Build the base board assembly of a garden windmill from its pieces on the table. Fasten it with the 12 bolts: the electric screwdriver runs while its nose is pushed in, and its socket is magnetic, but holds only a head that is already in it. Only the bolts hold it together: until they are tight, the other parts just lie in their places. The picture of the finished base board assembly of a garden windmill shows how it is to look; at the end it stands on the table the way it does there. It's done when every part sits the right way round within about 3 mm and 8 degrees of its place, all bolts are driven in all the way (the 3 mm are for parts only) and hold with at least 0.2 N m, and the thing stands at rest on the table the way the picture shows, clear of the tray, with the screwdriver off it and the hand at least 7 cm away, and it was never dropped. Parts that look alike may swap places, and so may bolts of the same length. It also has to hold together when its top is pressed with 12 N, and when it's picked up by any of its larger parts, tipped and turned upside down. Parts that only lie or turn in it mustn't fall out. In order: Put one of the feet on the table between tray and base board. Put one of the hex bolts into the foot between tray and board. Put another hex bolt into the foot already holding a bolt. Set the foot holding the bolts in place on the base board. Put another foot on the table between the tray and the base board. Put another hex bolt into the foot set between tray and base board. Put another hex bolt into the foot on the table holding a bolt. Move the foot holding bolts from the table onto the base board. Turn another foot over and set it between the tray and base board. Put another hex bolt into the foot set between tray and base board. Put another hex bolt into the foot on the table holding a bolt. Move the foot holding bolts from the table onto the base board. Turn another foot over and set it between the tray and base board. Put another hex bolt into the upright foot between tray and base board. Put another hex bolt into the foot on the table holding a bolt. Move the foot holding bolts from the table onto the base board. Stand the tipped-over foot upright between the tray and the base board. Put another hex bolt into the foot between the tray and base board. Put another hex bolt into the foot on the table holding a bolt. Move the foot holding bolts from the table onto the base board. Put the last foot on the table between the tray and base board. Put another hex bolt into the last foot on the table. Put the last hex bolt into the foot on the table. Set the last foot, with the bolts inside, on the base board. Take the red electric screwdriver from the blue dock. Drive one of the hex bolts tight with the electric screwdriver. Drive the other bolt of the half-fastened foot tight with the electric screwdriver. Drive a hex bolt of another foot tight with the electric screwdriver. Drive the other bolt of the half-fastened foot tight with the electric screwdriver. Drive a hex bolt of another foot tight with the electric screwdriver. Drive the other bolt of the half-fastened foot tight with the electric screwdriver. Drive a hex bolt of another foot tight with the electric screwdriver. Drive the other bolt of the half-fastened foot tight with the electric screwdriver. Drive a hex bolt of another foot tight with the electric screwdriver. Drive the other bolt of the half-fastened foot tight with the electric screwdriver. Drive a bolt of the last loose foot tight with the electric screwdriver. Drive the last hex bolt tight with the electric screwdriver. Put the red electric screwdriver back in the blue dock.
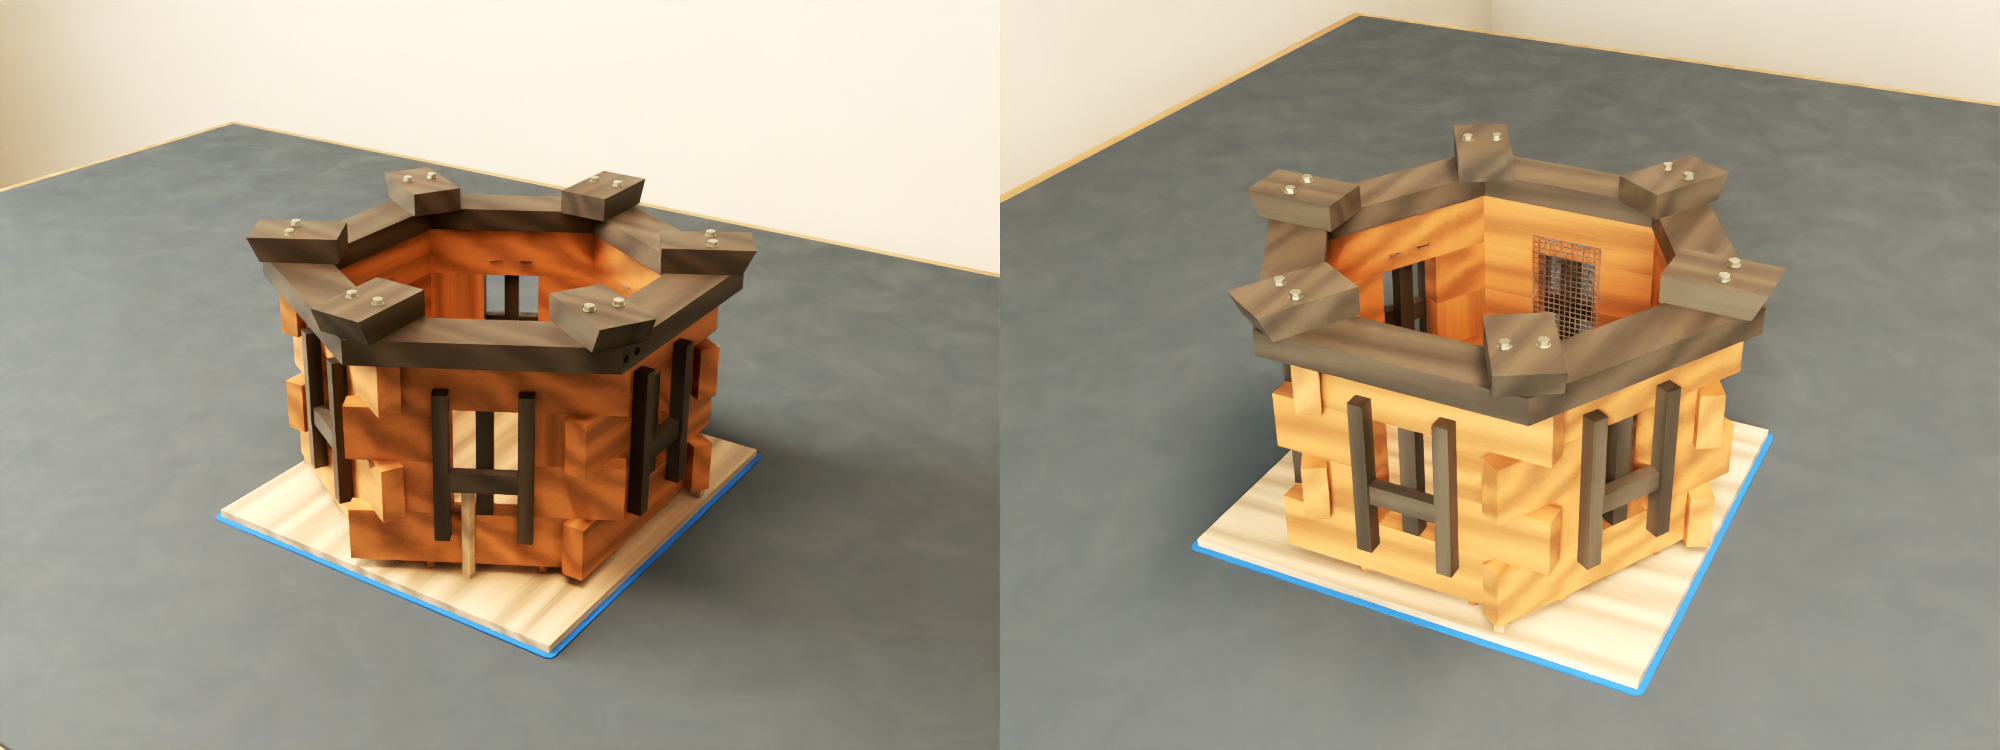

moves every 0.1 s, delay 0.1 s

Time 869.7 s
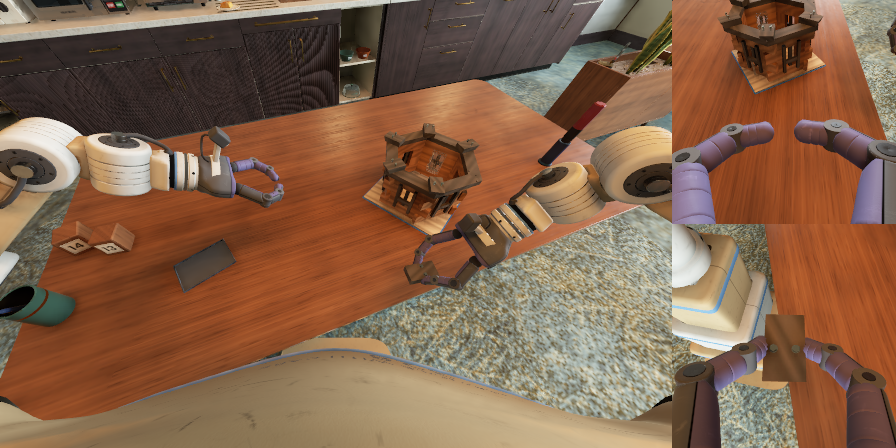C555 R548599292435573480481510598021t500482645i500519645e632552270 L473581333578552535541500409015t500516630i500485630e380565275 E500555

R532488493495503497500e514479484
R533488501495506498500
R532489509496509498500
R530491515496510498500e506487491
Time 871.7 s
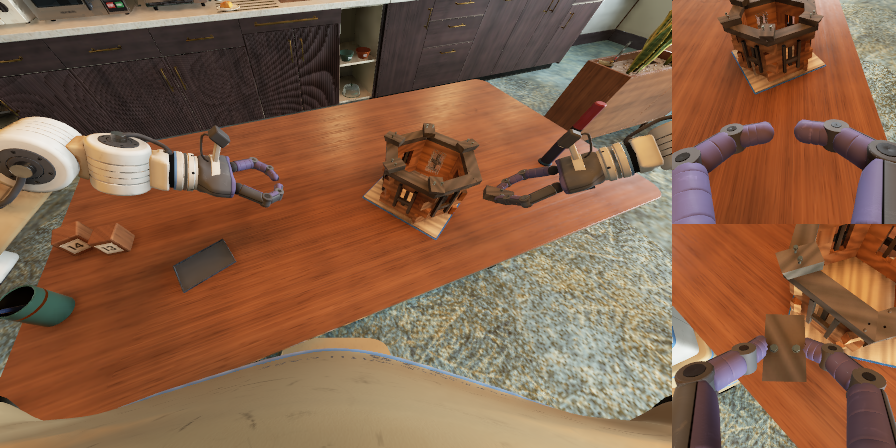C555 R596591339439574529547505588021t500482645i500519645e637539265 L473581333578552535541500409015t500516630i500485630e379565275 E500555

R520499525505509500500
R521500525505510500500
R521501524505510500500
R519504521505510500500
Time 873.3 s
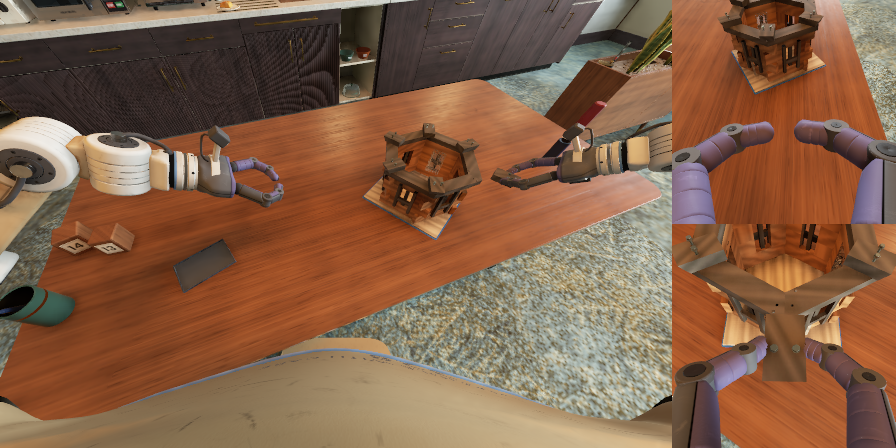C555 R609596354445570546562498578021t500482645i500519645e635542269 L473581333578552535541500409015t500516630i500485630e379565275 E500555

hold
hold
hold
hold
hold
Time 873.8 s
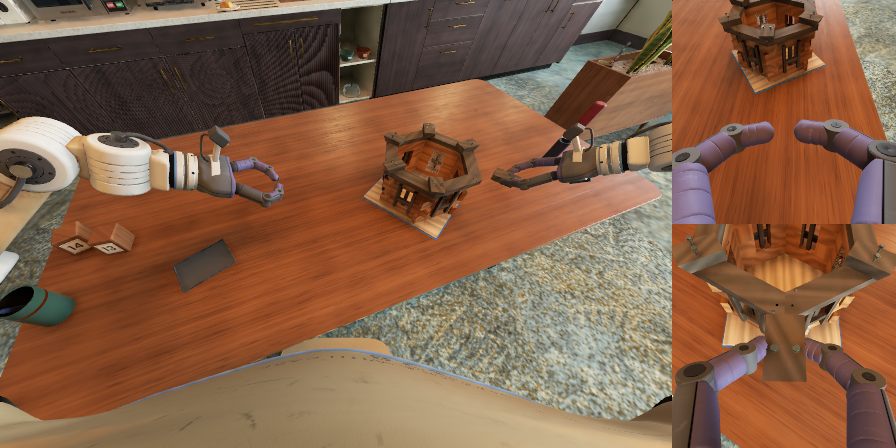C555 R609596354445570546562498578021t500482645i500519645e635542269 L473581333578552535541500409015t500516630i500485630e379565275 E500555

hold
hold
hold
R496498501
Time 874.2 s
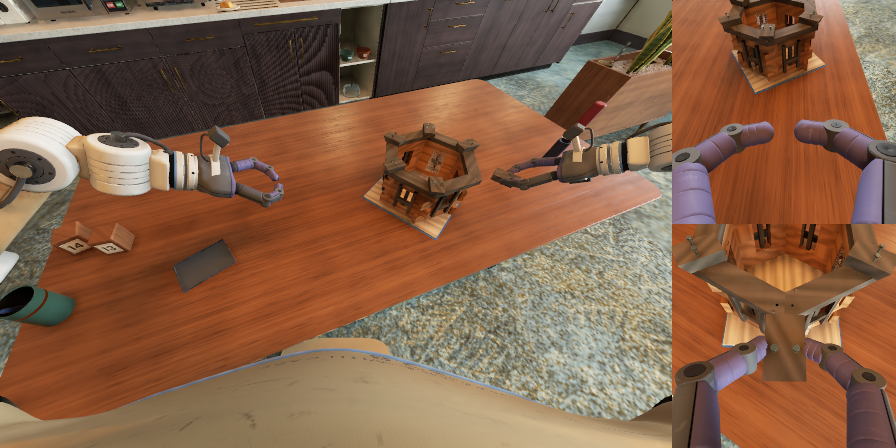C555 R609596354445570546562498578021t500482645i500519645e635542269 L473581333578552535541500409015t500516630i500485630e379565275 E500555

R491499505
R484500511500501499500
R477501516
R475501518
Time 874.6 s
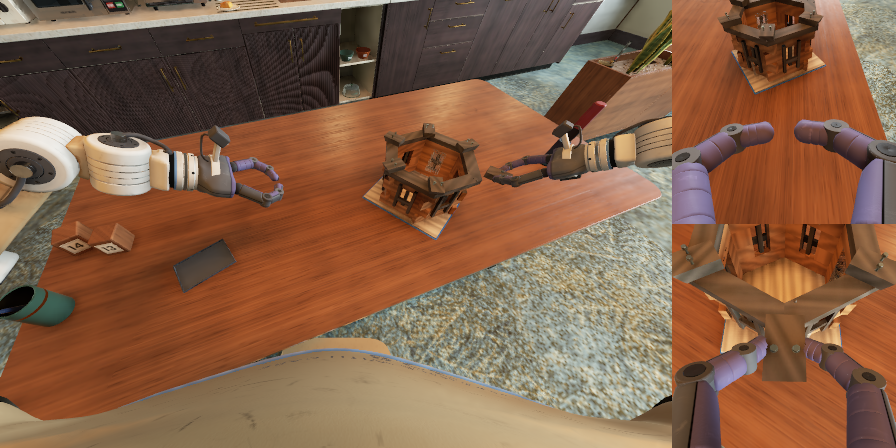C555 R603597359446570546563498578021t500482645i500519645e632543273 L473581333578552535541500409015t500516630i500485630e379565275 E500555

R477501516500500499500
R484503511
R491506505
R497506501
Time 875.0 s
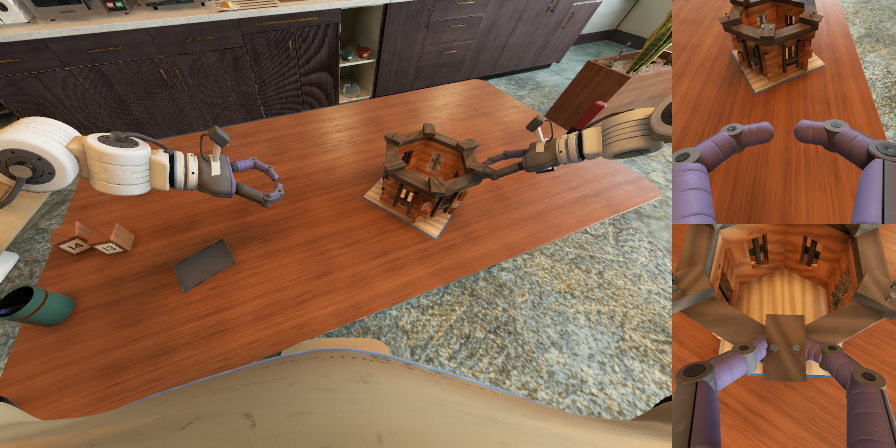C555 R596599364446571546563497578021t500482645i500519645e628544278 L473581333578552535541500409015t500516630i500485630e379565275 E500555

hold
hold
hold
hold
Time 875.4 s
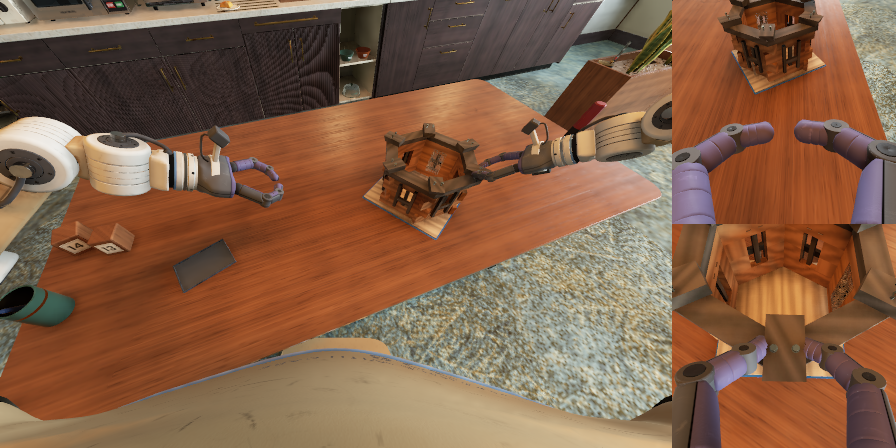C555 R596600365446571546563497578021t500482645i500519645e628545278 L473581333578552535541500409015t500516630i500485630e379565275 E500555

hold
hold
hold
hold
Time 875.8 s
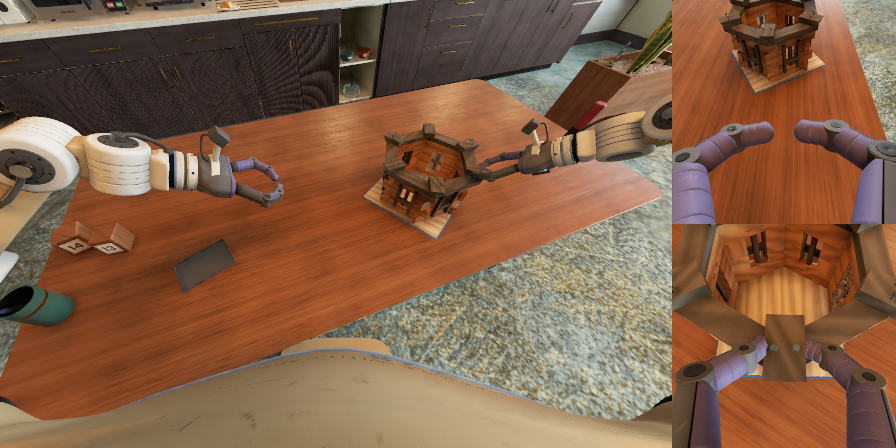C555 R596600365446571546563497578021t500482645i500519645e628545278 L473581333578552535541500409015t500516630i500485630e379565275 E500555

hold
hold
hold
hold
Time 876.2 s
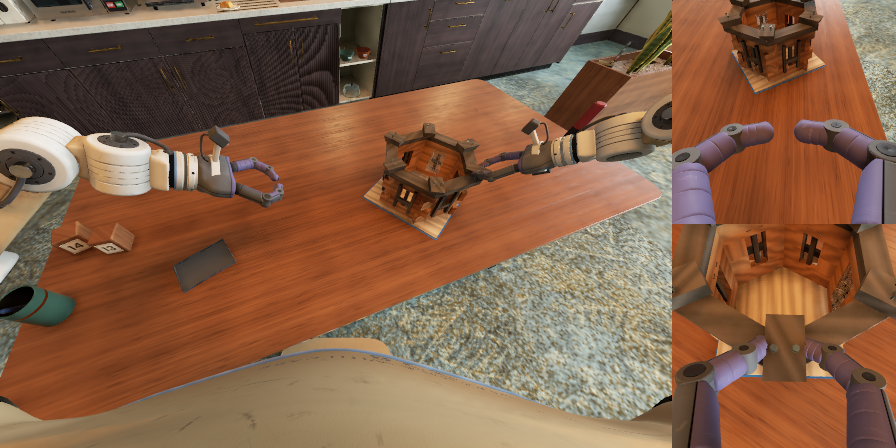C555 R596600365446571546563497578021t500482645i500519645e628545278 L473581333578552535541500409015t500516630i500485630e379565275 E500555

hold
R498498498
R498499498
R499500498
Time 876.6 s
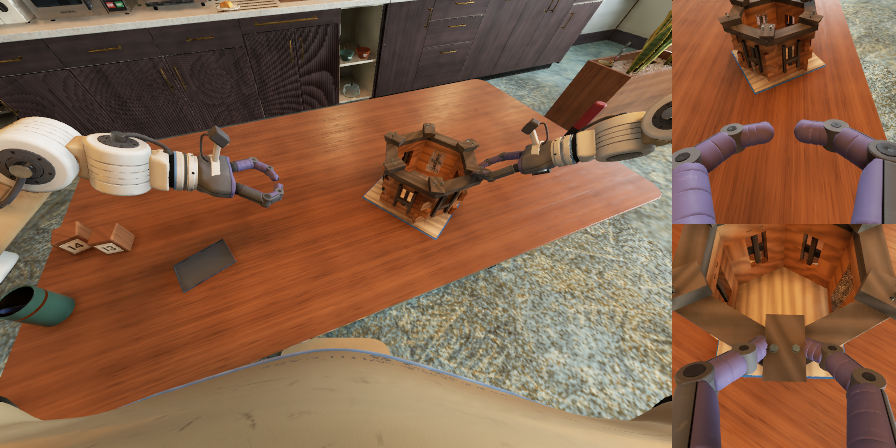C555 R596600364446571546563497578021t500482645i500519645e628545278 L473581333578552535541500409015t500516630i500485630e379565275 E500555

R500501498
R499502499
R499502499
R499502498
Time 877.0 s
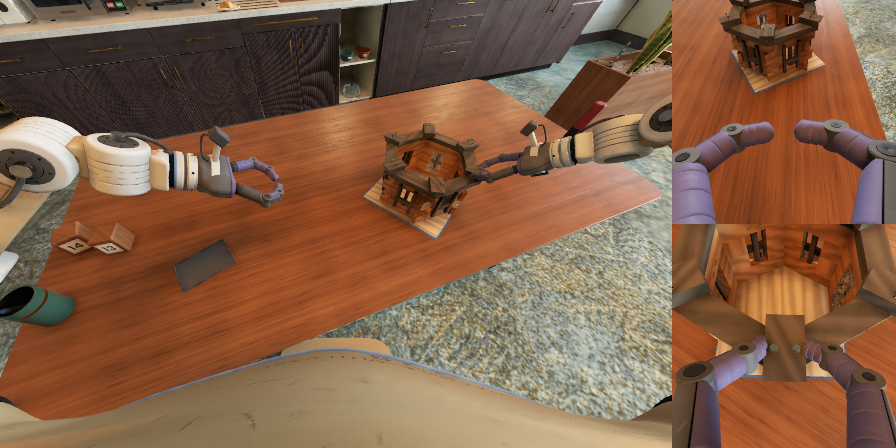C555 R596601365446571546563497578021t500482645i500519645e628546278 L473581333578552535541500409015t500516630i500485630e379565275 E500555

R499501498
hold
R499499499
hold
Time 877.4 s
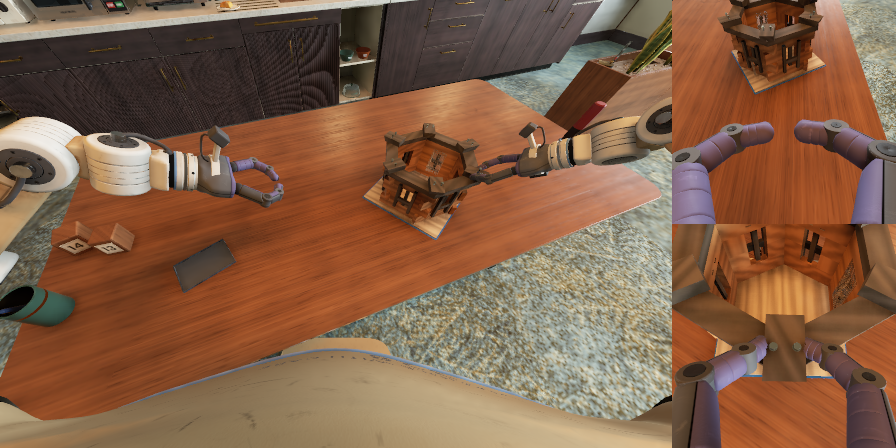C555 R596602364446571546563497578021t500482645i500519645e628546278 L473581333578552535541500409015t500516630i500485630e379565275 E500555

hold
hold
hold
hold
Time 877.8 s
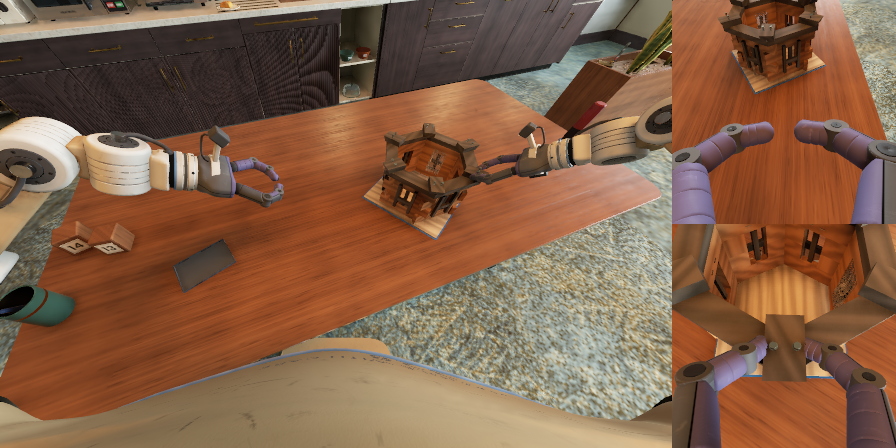C555 R596602365446571546563497578021t500482645i500519645e628546278 L473581333578552535541500409015t500516630i500485630e379565275 E500555

hold
hold
hold
hold
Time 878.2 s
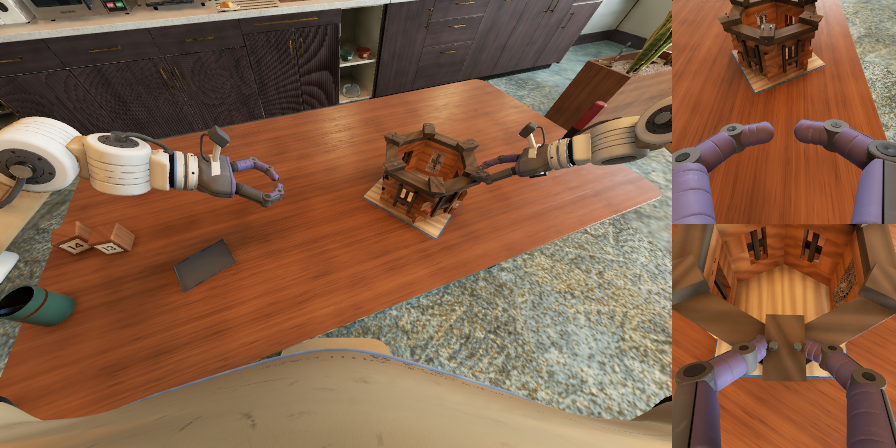C555 R596602365446571546563497578021t500481645i500519645e628546278 L473581333578552535541500409015t500516630i500485630e379565275 E500555

Rt500514494i500480492
Rt500501500i500498500
Rt500498500i500502500
Rt500497500i500504500
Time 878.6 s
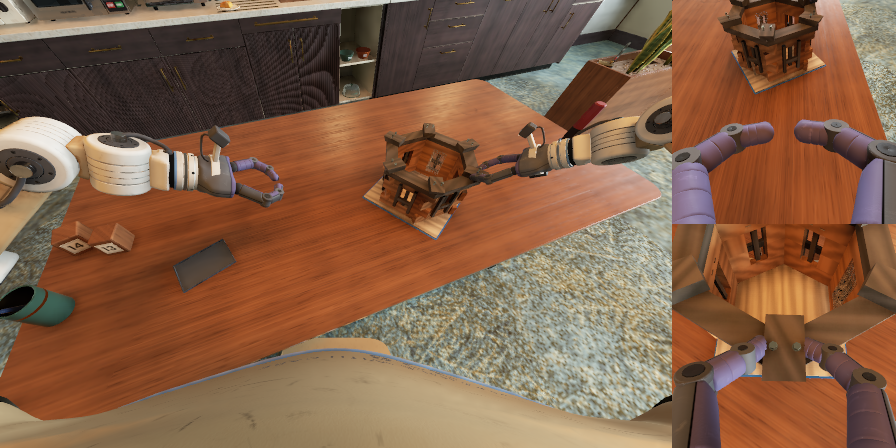C555 R596602365446571546563497578024t500479645i500520646e628546278 L473581333578552535541500409015t500516630i500485630e379565275 E500555

Rt500493500i500507500
Rt500491501i500508501
hold
Rt500497501
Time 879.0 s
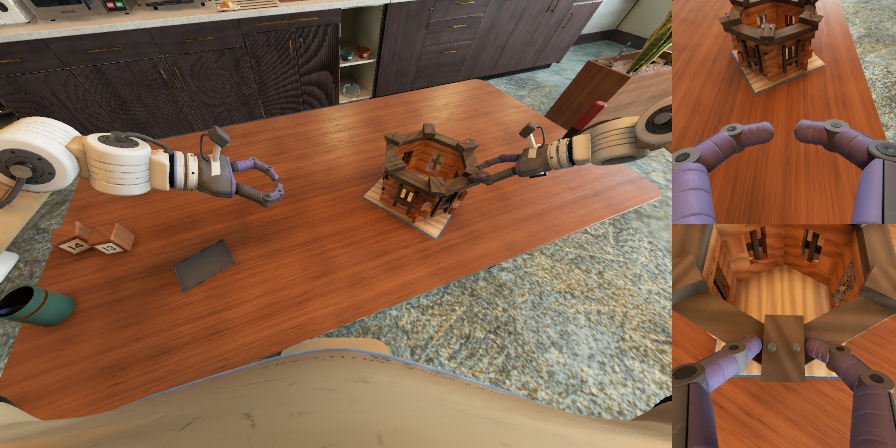C555 R596602365446571546563497578041t500470646i500528646e628546278 L473581333578552535541500409015t500516630i500485630e379565275 E500555

hold
hold
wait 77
R499495498
R499489498
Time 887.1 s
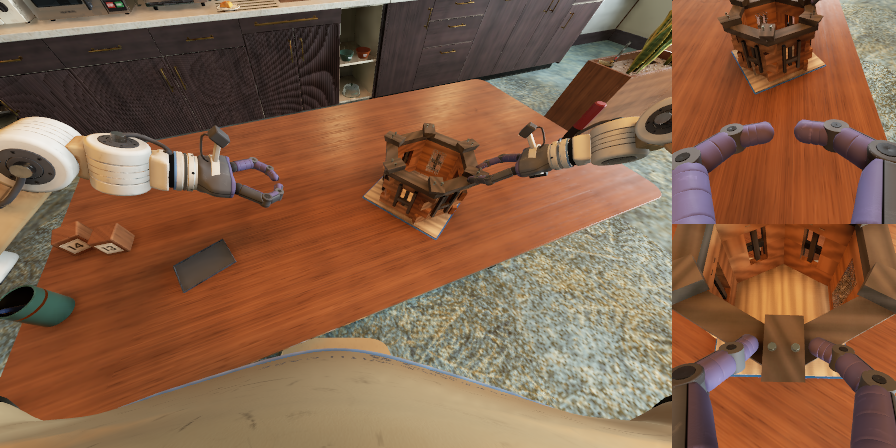C555 R596602364446571546563497578042t500470646i500529646e628546278 L473581333578552535541500409015t500516630i500485630e379565275 E500555

R500481497501500499500
R503473496503498496500
R507470495507494491500t500499500i500502500
R509475493512488485500
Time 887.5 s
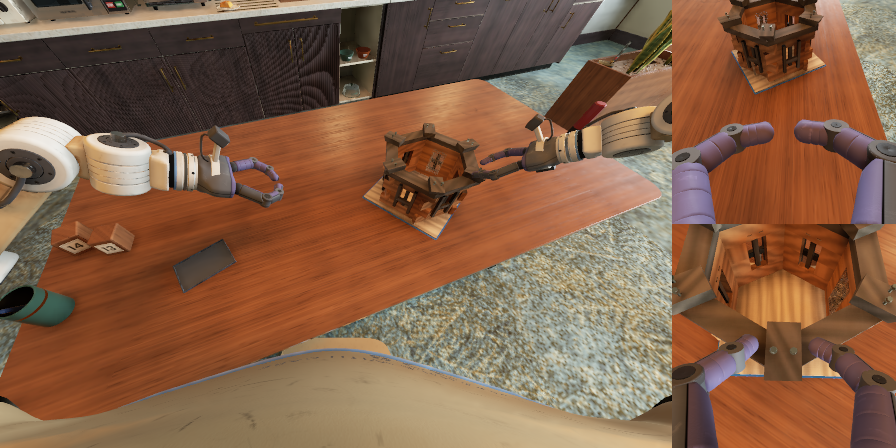C555 R597593364448571547561492579042t500470646i500529646e630542276 L473581333578552535541500409015t500516630i500485630e379565275 E500555

R511483491516485480500t500498500
R512485490517483477500
R513486490516483476500i500501500e510489484
R513487491515483476500
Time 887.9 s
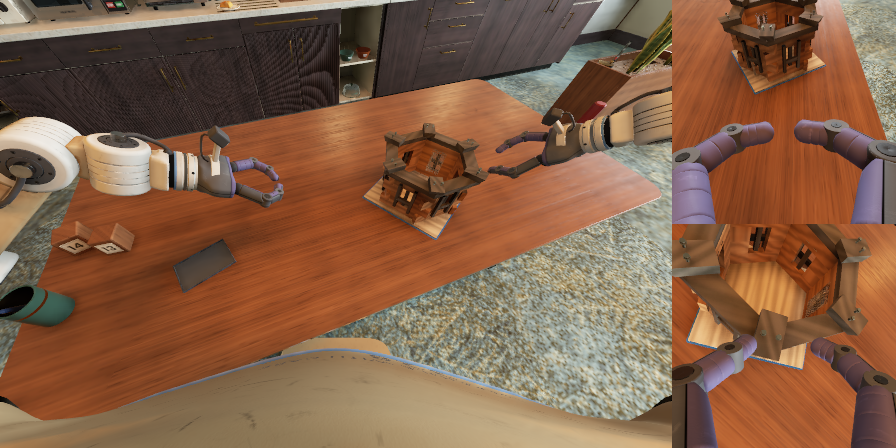C555 R603586360460574554532456584046t500468646i500531646e635538269 L473581333578552535541500409015t500516630i500485630e379565275 E500555

R513487491514483476500t500499500i500502500
R514487490512483475500
R514488490511483475500t500498500i500502500
R514488490510483474500
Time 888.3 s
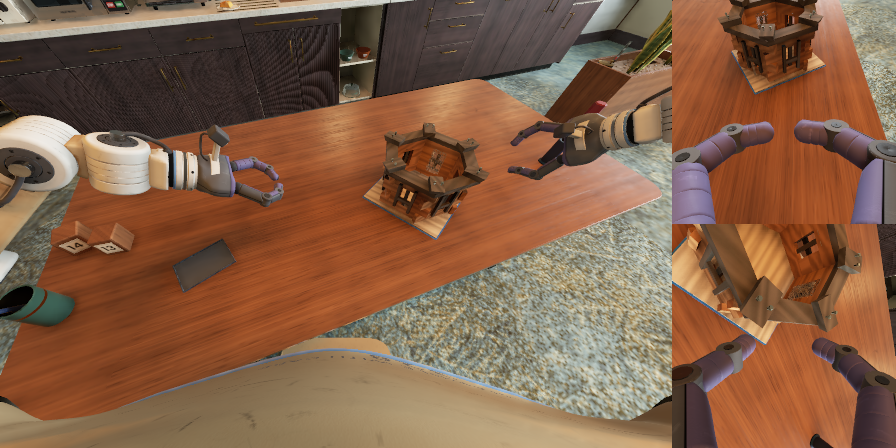C555 R609582356473576559493437577049t500467646i500532646e638535263 L473581333578552535541500409015t500516630i500485630e379565275 E500555

R513488490509483474500t500498500i500502500
R513488491508483474500
R513488492508482473500i500502500
R513489492506483472500t500499500
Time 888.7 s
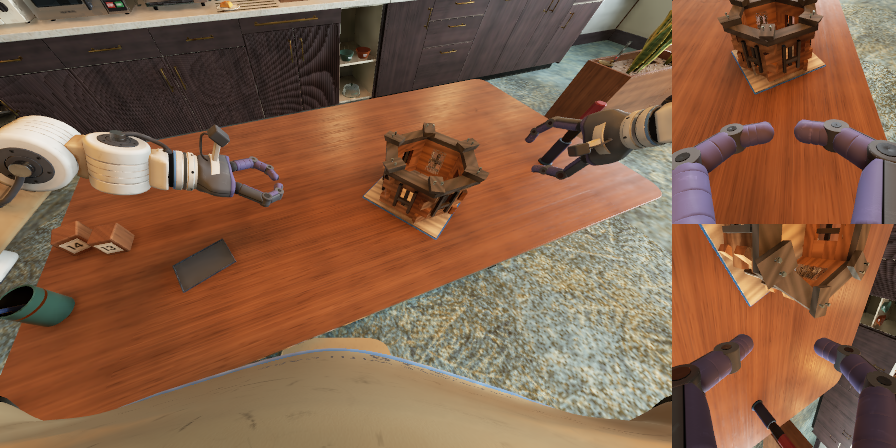C555 R615579353485576563456437564052t500465646i500534646e640533258 L473581333578552535541500409015t500516630i500485630e379565276 E500555

R513490491505483472500t500498500
R513491491504483473500i500501500
R514491491503483472500i500502500
R513492491502484472500
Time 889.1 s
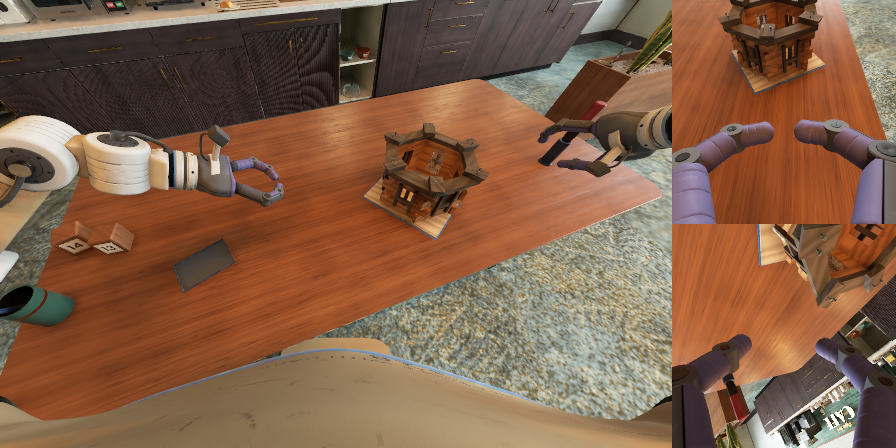C555 R622576349500574567418462542055t500464646i500535646e641532255 L473581333578552535541500409015t500516630i500485630e379565276 E500555

R513493491501484471500t500499500
R514496491499485471500
R514497491498485471500t500498500i500502500
R513497491497485471500
